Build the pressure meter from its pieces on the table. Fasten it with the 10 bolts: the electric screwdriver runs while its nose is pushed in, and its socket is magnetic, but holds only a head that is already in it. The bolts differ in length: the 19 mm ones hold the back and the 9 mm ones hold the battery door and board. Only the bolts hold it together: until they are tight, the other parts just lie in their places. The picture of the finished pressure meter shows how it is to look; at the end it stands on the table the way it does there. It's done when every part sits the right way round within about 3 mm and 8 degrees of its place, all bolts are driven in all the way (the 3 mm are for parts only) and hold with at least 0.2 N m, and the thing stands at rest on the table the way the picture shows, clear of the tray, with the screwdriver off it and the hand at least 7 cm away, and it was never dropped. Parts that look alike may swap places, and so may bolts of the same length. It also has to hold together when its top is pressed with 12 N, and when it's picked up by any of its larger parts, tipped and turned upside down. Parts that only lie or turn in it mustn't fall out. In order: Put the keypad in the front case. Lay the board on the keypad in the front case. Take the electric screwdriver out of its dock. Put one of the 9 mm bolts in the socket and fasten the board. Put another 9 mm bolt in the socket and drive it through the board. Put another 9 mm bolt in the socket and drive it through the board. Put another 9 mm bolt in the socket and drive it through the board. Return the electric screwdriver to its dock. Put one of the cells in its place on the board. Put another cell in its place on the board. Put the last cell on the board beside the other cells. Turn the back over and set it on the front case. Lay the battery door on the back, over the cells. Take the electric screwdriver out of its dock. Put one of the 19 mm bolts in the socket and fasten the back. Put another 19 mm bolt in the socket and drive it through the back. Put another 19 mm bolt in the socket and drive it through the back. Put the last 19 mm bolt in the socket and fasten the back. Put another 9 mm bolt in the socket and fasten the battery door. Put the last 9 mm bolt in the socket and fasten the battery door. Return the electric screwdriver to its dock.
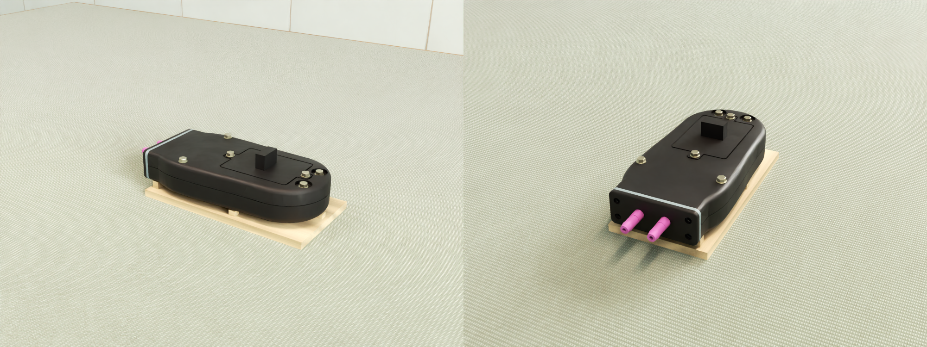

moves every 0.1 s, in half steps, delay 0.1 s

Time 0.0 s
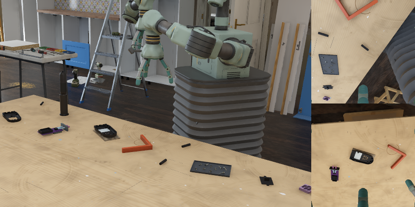C517 R488582735500600500533500406142t500418647i570541647m430541647e471545800 L497602665500600500467500594142t500581647i570459647m430459647e540555611

R502498502 L502498502
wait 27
Rt500501500i499499500m501499500 Lt500498500i498501500m502501500
Rt500510500i492495500m508495500 Lt500490500i491505500m509505500
Rt500512500i490494500m510494500 Lt500488500i490506500m510506500
Rt500510499i491495499m509495499 Lt500490500i490506500m510506500
Rt500507499i491495499m509495499 Lt500493500i491505500m509505500
Rt500506500i490495500m510495500 Lt500494500i490505500m510506500
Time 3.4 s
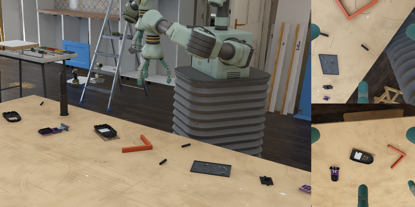C517 R488582735500600500533500406121t500431646i559534647m441534647e471545800 L497602665500600500467500594120t500569647i559466647m441466647e540555611

Rt500506500i495498500m505498500 Lt500495500i496502500m504502500
Rt500506500i495497500m505497500 Lt500494500i497502500m504502500
Rt500501500i498499500m502499500 Lt500501500i498501500
Rt500505501i486492500m514492500 Lt500495501i486508500m514508500
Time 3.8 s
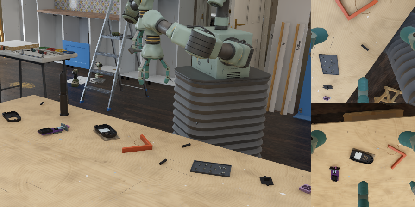C517 R488582735500600500533500406104t500439646i551530646m449530646e471545800 L497602665500600500467500594105t500562647i552470647m448470647e540555611

Rt500517500i473485497m527485497 Lt500483500i472516496m527516496
Rt500528497i466480492m534480492 Lt500471497i465521491m535520491
Rt500497499i511506500m489506500 Lt500502499i511494500m489494500
hold
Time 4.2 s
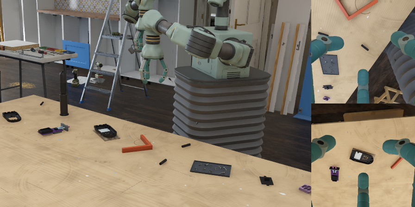C517 R488582735500600500533500406048t500459646i524514643m476514643e471545800 L497602665500600500467500594047t500541646i523487642m477486642e540555611

hold
Rt500495500 Lm490494500
hold
hold
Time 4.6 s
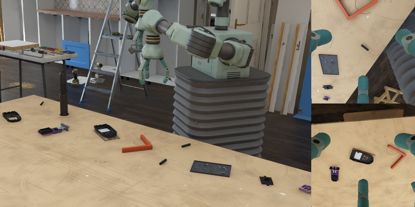C517 R488582735500600500533500406099t500442646i550529646m450529646e471545800 L497602665500600500467500594099t500558647i550471647m450471647e540555611

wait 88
R502496502 L502494502
R502486502 L502484502
R502470502e500474500 L502470502e498474500
R502458502e498462498 L502458502
R504458501 L502458502
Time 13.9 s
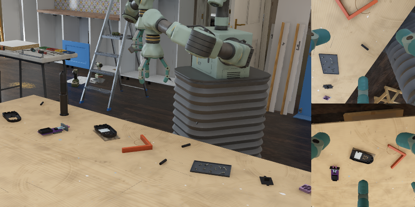C517 R488580735500600500533500406099t500442646i550529646m450529646e472542800 L497600665500600500467500594099t500558647i550471647m450471647e541552611

hold
R502488502
hold
hold
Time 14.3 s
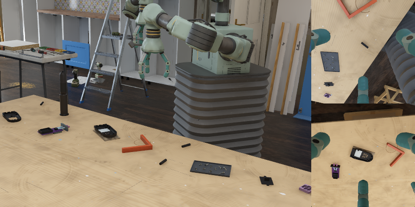C517 R488576735500600500533500406099t500442646i550529646m450529646e472539800 L497596665500600500467500594099t500558647i550471647m450471647e541549611

hold
L502496502
hold
hold
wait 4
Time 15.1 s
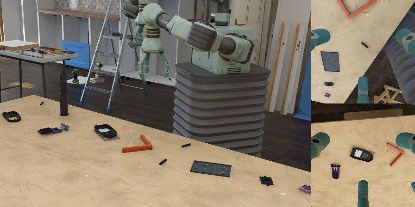C517 R488575735500600500533500406099t500442646i550529646m450529646e472539800 L497595665500600500467500594099t500558647i550471647m450471647e541549611

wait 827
B500500506
B500500518
B500500533
B500500546
B500500558
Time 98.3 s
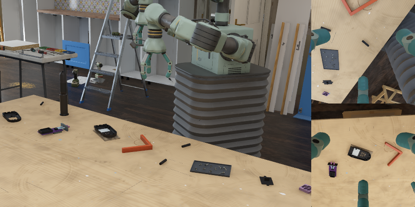C517 R488575728500600500540500409099t500442646i550529646m450529646e467539791 L503595659500600500459500591099t500558647i550471647m450471647e551549609

B500500568
B500500576
B500500580
B500500582
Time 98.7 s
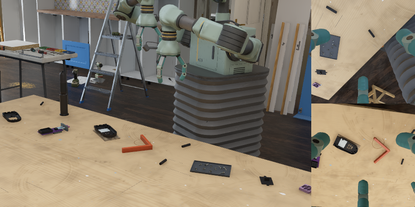C517 R491575712500600500556500417099t500442646i550529646m450529646e459539766 L518595646500600500444500583099t500558647i550471647m450471647e578549605

B500500581
B500500577
B500500570
B500500561
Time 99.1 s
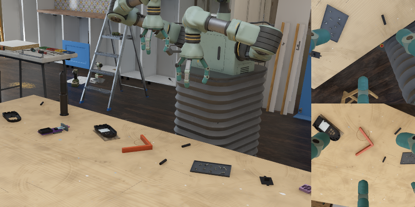C517 R500575692500600500573500431099t500442646i550529646m450529646e456539739 L540595634500600500427500569099t500558647i550471647m450471647e606549606

B500500549
B500500536
B500500522
B500502509
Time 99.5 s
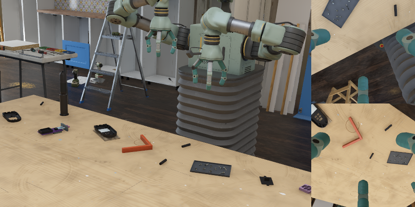C517 R506575682500600500581500441099t500442646i550529646m450529646e457539725 L554595629499600500419499559099t500558647i550471647m450471647e621549610

B500509501
B500521498
B500535499
B500547499
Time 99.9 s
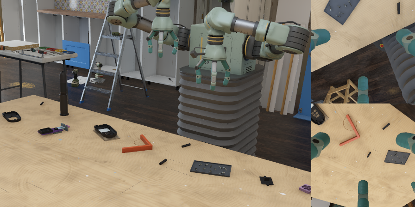C517 R511576678501600499581499441099t500442646i550529646m450529646e463539720 L558595626500600500419501558099t500558647i550471647m450471647e627549605

B500556500
B500562499
B500565500
B501565499
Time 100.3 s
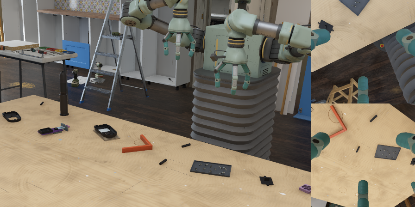C517 R530575665500600500581500441099t500442646i550529646m450529646e482539707 L577596612499600500419499558099t500558647i550471647m450471647e646549591

B501562500
B500556499
B500548500
B500537500
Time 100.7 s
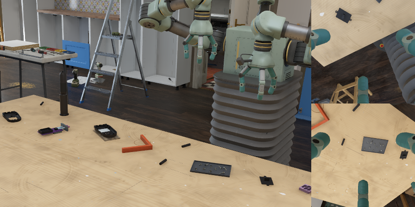C517 R549575650500600500581500441099t500442646i550529646m450529646e500539694 L596596598499600500419499559099t500558647i550471647m450471647e664549578

B500524500
B500511500
hold
hold
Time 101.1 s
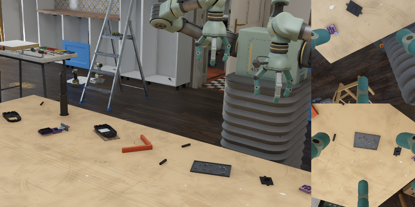C517 R556575646500600500581500441099t500442646i550529646m450529646e505539690 L604596593499600500419499559099t500558647i550471647m450471647e668549574

hold
hold
hold
hold
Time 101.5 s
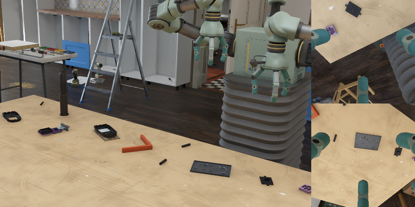C517 R555576646500600500581500441099t500442646i550529646m450529646e505539690 L602595594500600500419500559099t500558647i550471647m450471647e669549574

hold
hold
hold
hold
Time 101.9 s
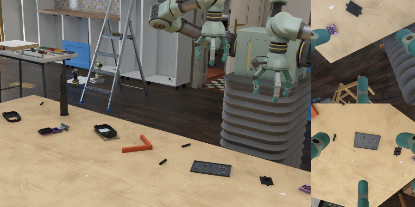C517 R555575646500600500581500441099t500442646i550529646m450529646e505539690 L603595593500600500419500559099t500558647i550471647m450471647e669549574

hold
hold
hold
hold
hold
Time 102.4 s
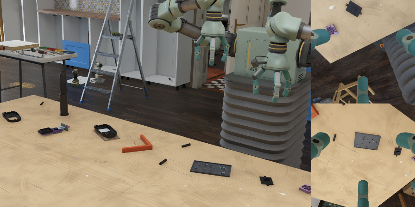C517 R555575646500600500581500441099t500442646i550529646m450529646e505539690 L603595593500600500419500559099t500558647i550471647m450471647e669549574

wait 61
Lt500501500
Lt500505501i505497501m495497501
Lt500510502i512493502m488493502
Lt500519500i517490500m483490500
Lt500517500i515491499m485491499
Lt500510499
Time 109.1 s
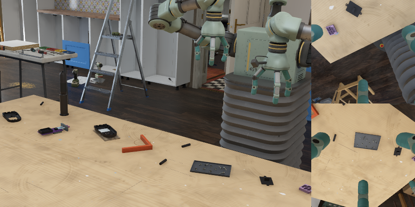C517 R555575646500600500581500441099t500442646i550529646m450529646e505539690 L603595593500600500419500559132t500574648i565463648m436463648e669549574

Lt500507498m496498499
Lt500503499
hold
hold
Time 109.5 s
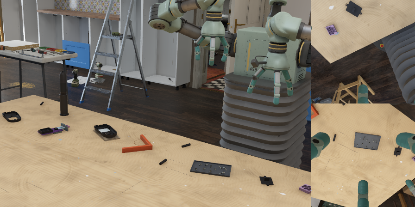C517 R555575646500600500581500441099t500442646i550529646m450529646e505539690 L603595593500600500419500559142t500583647i571459647m429459647e669549574

Lt500499500
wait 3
L506506499500496500500t500497501i497502501m503502501
L513520493500486500500t500487504i484509505m516509505
L525542483500474500500t500479505i473515506m526515506
L538562474500460500500t500471504i462522503m538522503
